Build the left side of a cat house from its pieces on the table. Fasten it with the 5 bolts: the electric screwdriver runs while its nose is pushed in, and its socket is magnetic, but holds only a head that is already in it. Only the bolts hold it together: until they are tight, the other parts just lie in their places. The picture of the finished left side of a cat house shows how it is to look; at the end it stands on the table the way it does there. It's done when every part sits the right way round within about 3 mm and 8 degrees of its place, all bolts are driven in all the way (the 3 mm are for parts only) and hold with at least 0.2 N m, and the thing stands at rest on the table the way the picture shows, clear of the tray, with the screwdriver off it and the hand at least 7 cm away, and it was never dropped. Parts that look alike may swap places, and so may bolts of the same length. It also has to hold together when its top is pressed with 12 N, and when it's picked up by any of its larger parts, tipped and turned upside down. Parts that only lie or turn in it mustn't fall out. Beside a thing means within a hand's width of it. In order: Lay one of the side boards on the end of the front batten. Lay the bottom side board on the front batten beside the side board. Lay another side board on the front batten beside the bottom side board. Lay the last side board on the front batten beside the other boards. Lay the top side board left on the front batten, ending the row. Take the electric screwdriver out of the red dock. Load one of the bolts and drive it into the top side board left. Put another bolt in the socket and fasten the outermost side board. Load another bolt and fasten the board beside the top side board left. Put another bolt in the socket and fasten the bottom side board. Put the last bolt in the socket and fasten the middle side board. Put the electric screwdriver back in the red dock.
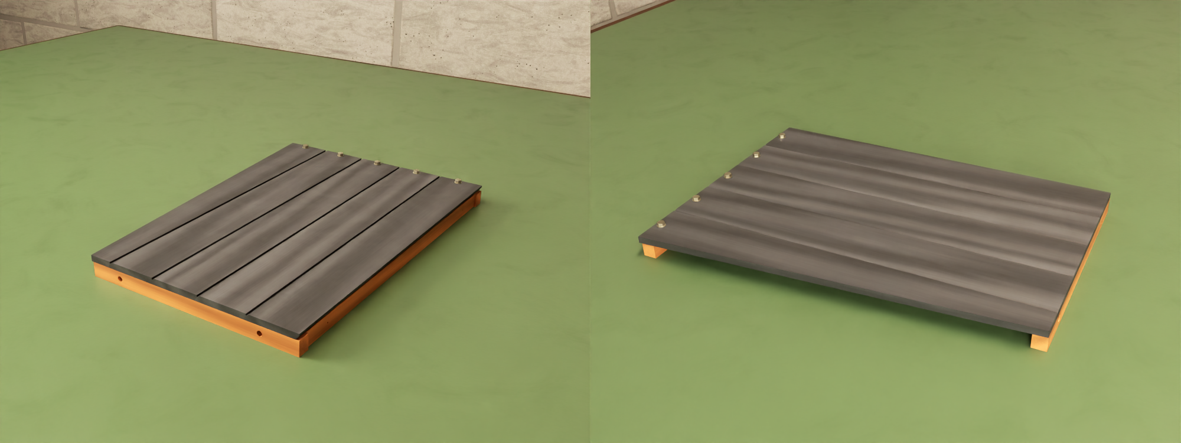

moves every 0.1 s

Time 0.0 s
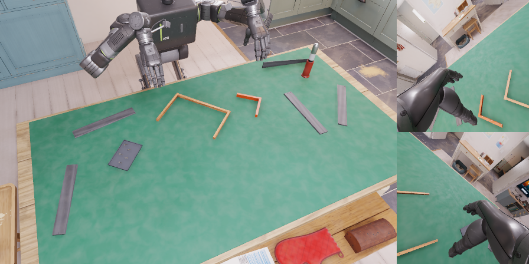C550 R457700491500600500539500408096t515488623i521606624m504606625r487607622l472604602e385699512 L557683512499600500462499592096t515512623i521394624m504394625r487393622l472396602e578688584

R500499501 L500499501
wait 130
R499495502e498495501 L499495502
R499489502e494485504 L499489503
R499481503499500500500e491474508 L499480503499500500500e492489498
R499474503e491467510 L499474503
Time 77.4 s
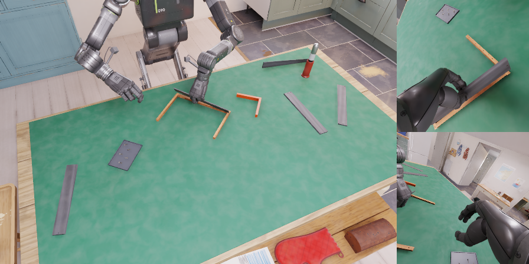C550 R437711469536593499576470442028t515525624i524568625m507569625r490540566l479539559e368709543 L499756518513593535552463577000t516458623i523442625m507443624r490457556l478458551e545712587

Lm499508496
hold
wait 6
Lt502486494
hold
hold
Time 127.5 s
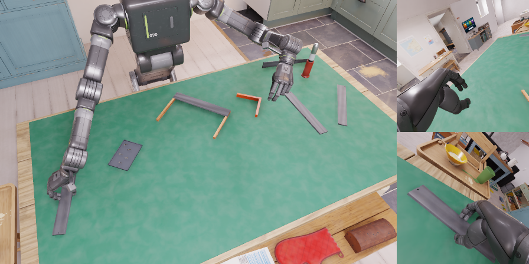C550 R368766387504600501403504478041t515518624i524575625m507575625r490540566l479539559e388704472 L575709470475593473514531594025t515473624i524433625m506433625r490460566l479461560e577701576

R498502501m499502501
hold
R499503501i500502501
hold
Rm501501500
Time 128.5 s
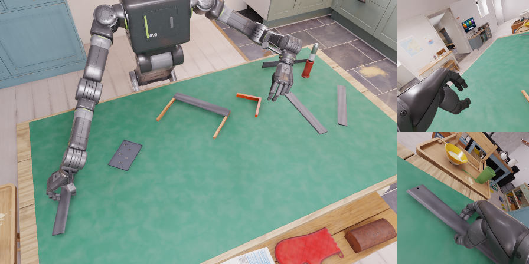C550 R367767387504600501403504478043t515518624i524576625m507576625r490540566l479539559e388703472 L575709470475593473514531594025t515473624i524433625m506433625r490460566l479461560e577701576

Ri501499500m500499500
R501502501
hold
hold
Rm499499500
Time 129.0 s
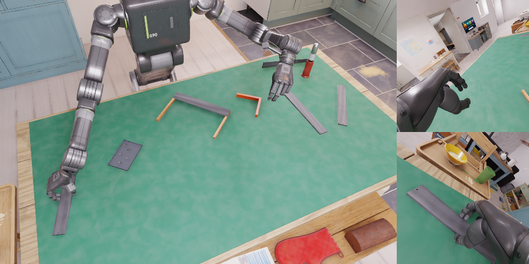C550 R367767387504600501403504478042t515518624i524576625m507576625r490540566l479539559e389704472 L575709470475593473514531594025t515473624i524433625m506433625r490460566l479461560e577701576

hold
hold
hold
Ri500500501
R500503502
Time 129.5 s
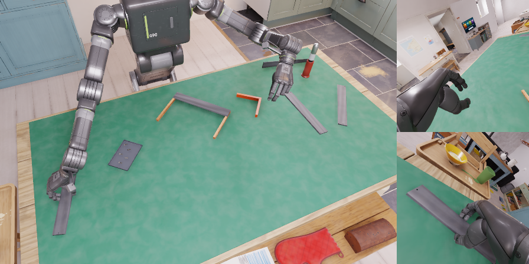C550 R367767387504600501403504478042t515518624i524575625m506576625r490540566l479539559e389704472 L575709470475593473514531594025t515473624i524433625m506433625r490460566l479461560e577701576

hold
R500503501
R500502501i499499500
Rm501499501
R501502502
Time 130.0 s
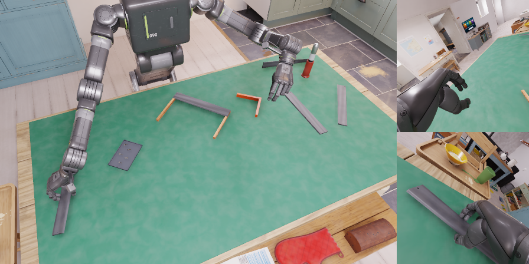C550 R367767387504600501403504477043t515518624i523576626m506576625r490540566l479539559e389704472 L575709470475593473514531594025t515473624i524433625m506433625r490460566l479461560e577701576

Ri500499499
R501503501
R500503501m500499500
hold
R499502501
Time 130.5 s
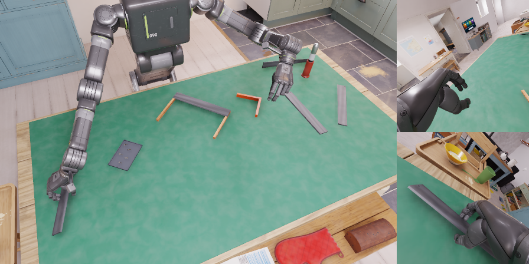C550 R367767387504600501403504477042t515518624i523576625m506576626r490540566l479539559e389704472 L575709470475593473514531594025t515473624i524433625m506433625r490460566l479461560e577701576

hold
R499502501
R500502501m500499500
hold
Ri500499501
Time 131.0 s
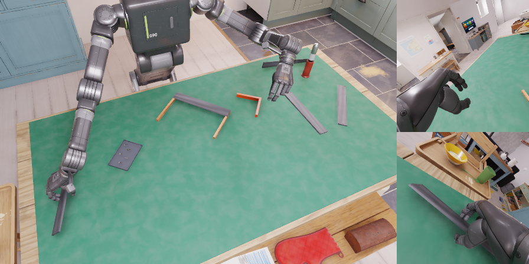C550 R366768387504600501403504477042t515518624i523576625m506575625r490540566l479539559e389704472 L575709470475593473514531594025t515473624i524433625m506433625r490460566l479461560e577701576

hold
Ri501499501
Rm500500499
hold
Ri500499500m500501500
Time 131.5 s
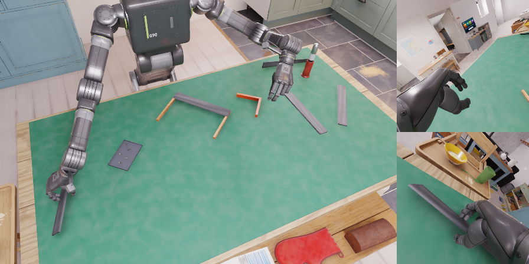C550 R366768387504600501403504478042t514518624i524575626m506575625r490540566l479539559e389704472 L575709470475593473514531594025t515473624i524433625m506433625r490460566l479461560e577701576

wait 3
Ri500500499
hold
hold
R501502501i500499500
hold
hold
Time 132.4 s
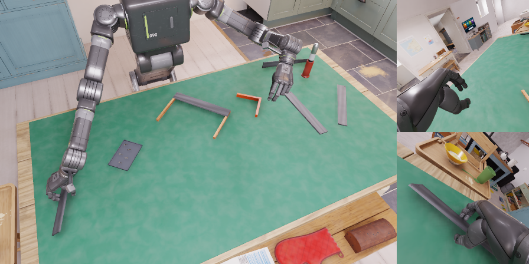C550 R366768387504600501403504478043t514518624i524576625m506576625r490540566l479539559e389704472 L575709470475593473514531594025t515473624i524433625m506433625r490460566l479461560e577701576

hold
Ri500499501
hold
hold
R500504501t501505500i500501500m500495500
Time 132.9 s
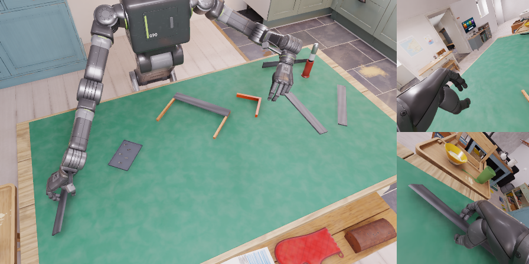C550 R366768387504600501403504478043t514518624i524576626m506576625r490540566l479539559e389704472 L575709470475593473514531594025t515473624i524433625m506433625r490460566l479461560e577701576

R500505501
R500506501t500505500i500501500m500501500
R500506501t500504500m500501500
R499505501t500500499i501500500m500499500
R498505501t500504499i500498500m500497500r500500499
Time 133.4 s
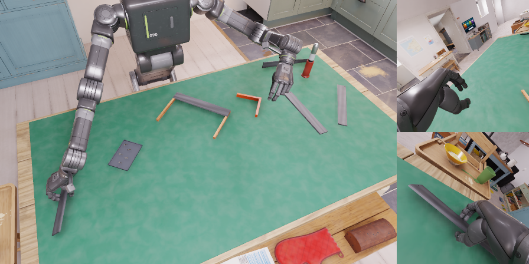C550 R366768387504600500403504478035t515524624i523575625m506574625r490540566l479539559e389703471 L576709470475593473514531594025t515473624i524433625m506433625r490460566l479461560e577701576

R498505501t500505499i500497500m500496500r500501498l500501498
Rr500500497l500500498
R500505502t500504499i500498500r500500497l500500498
Ri500498500m500498500r500500498l500501498
Rt500502500m500497500
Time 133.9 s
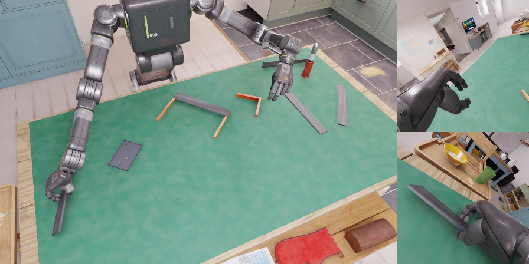C550 R365768387504600500403504477026t515530623i523572625m506571625r490540562l479539557e389703471 L575709470475593473514531594025t515473624i524433625m506433625r490460566l479461560e577701576

Ri500498500
Rt500501500i500498500
Rt500502500i500497500
Rm500497500
hold
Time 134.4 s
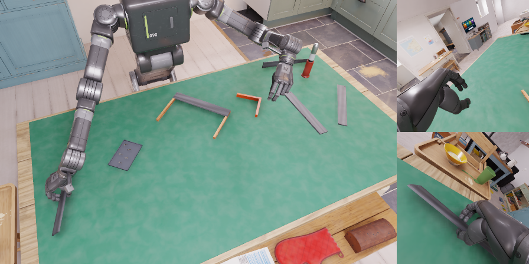C550 R365768387504600500403504477024t515532623i523571625m506570625r490541562l479540556e389703471 L575709470475593473514531594025t515473624i524433625m506433625r490460566l479461560e577701576

Ri500497500
Rt500502500m500497500
Ri500497500
Ri500496500
Rm500497500
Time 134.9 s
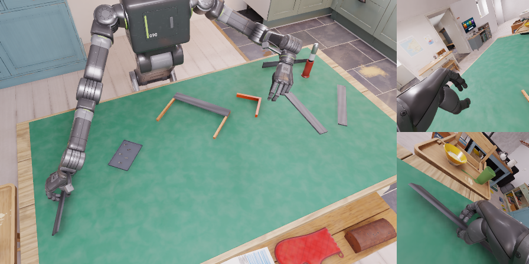C550 R365768387503600500403503478021t516534623i523570625m506568625r490541562l479540556e389703471 L575709470475593473514531594025t515473624i524433625m506433625r490460566l479461560e577701576

Rt500501499m500497499r500501499
Ri500495499m500497499l500500499
Rt500502499m500497499
Rt500502500r500500498l500500498
Rt500503500i500494500m500498500r500500497
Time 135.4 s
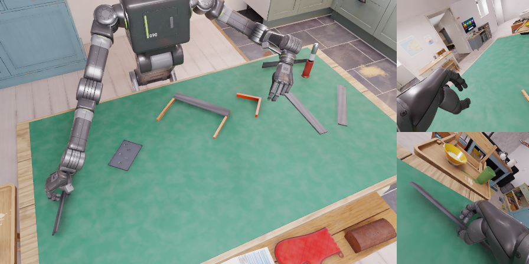C550 R365768387503600500403503478017t516535622i524570625m506565624r490541561l479540555e389703471 L575709470475593473514531594025t515473624i524433625m506433625r490460566l479461560e577701576

Rt500504499i499494499m500498499l500500498
Rt500501500r500501497l500501498
Rt500499500i500495499m500499500
Rt500496501i500497500m500500501
Rt499496501i500498500m500501501r500500501l500500501
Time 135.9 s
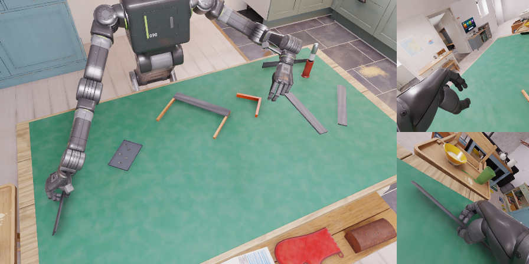C550 R365768387503600500403503478015t516536622i523568625m506564624r490542557l479541552e389703471 L575709470475593473514531594025t515473624i524433625m506433625r490460566l479461560e577701576

Rt499496501r500499502l500499502
Rt500497501i500499500m500501500r500499503l500499503
Rt500495501r500499503
Rm500501500r500499503l500499502
Rt500495501i500498501m500501501
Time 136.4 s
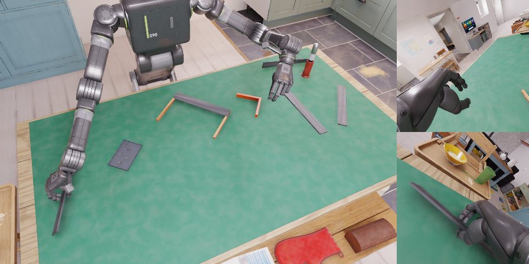C550 R365768387504600500403504478023t515530624i523569625m506566625r490541561l479540555e389703471 L575709470475593473514531594025t515473624i524433625m506433625r490460566l479461560e577701576

Rt500495501i500499501m500503501r500500502l500500502
R500503502t500495500i501501500m500504500r500500504l500500504
R498501501t500498500i501499500m500502500
R496497501m500501500
R496492500t500503500m500499500
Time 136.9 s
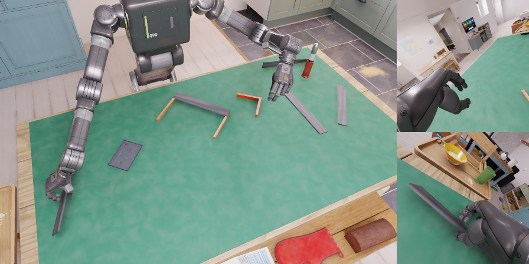C550 R365768387504600501403504477029t515525624i524568625m506569625r490540566l479539560e388703472 L575709470475593473514531594025t515473624i524433625m506433625r490460566l479461560e577701576

R496489500t500502500m500499500
R496489501t500507498i499497499m500497499l500500499
R496491501t501511497i499494498m500495498r500500497l500500497
R496494501t501514496i499493498m500494498l501500497
R497496500t501511497i499494499m500495499r500500497
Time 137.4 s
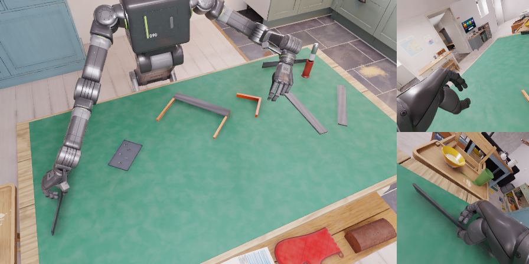C550 R363764387505600501403505477012t516536622i523563624m506564623r490540563l479539557e386703472 L575709470475593473514531594025t515473624i524433625m506433625r490460566l479461560e577701576

Rt501509497i499495499m500495499r500500497l501501498
R498499501t500507498i499496499m500496499l500500498
Ri500495499m500496499r500500497l500500498
R499498501r500500497l500500498
R500497501t500505499i500493499m500497500l500501498
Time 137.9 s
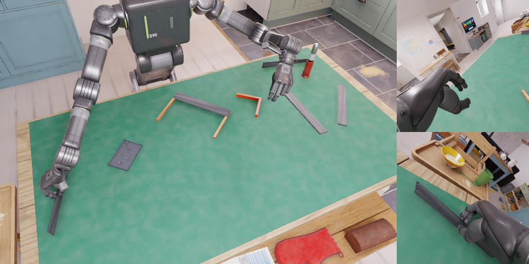C550 R362763387505600501403505477002t516542620i523560624m506558623r491540559l479540554e386703472 L575709470475593473514531594025t515473624i524433625m506433625r490460566l479461560e577701576

R500495501t501507498m499497499r500501497l500501498
R500493501m499495499l500501498
R500491501t501509497i499494498m500494498
R500490501m500494498r499501499l500501499
R499492502i499493498
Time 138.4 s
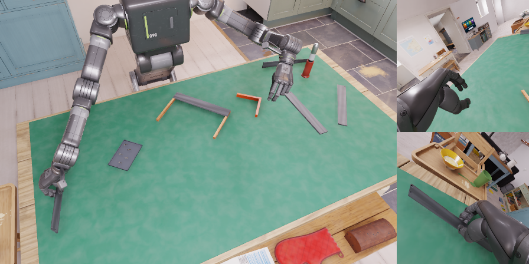C550 R362760387505600501403505477001t516542621i523558624m506558624r490541557l479541551e385703472 L575709470475593473514531594025t515473624i524433625m506433625r490460566l479461560e577701576

Rt501510497r499502499
R500499501
Rm500494498
Rt502511496i498492497m500493497
hold
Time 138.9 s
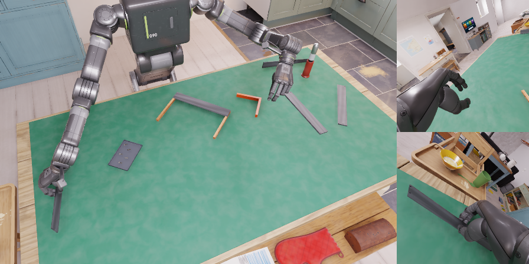C550 R362760387505600501403505477001t516542622i524558625m507558624r490543556l478542551e385703472 L575709470475593473514531594025t515473624i524433625m506433625r490460566l479461560e577701576

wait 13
Rt502512495
hold
hold
hold
hold
hold
hold
R499498501
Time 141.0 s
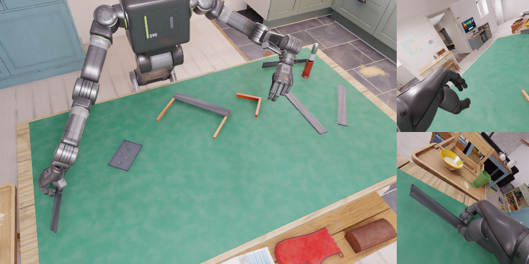C550 R362760387505600501403505477000t516542622i523558625m507557624r490543556l478542551e385704473 L575709470475593473514531594025t515473624i524433625m506433625r490460566l479461560e577701576

R499496501
R500491501500498500500
R501482502498494499500
R502473504497489498500m499493497
R505466509495481497500
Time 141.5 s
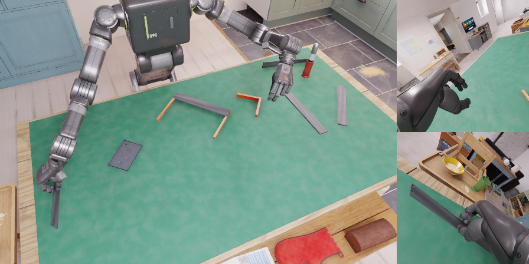C550 R363752387506600499406505467000t516542622i523558625m506557624r490543556l478542551e381707476 L575709470475593473514531594025t515473624i524433625m506433625r490460566l479461560e577701576

R512466514493475496500
R519472520492471495500
R526480525492469495500
R531487529493469495500
R534492532493469495500
